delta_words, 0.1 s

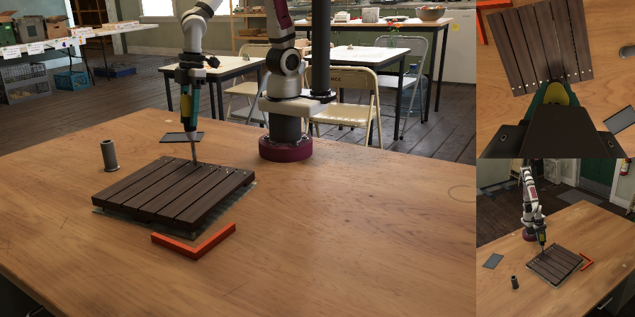R -153 326 1067, -14 98 -12, -67 0 74, 33. Camera 506, -3 38 92, 100 7 0

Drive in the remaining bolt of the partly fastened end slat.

R right 1 up 9 away 2 close 33
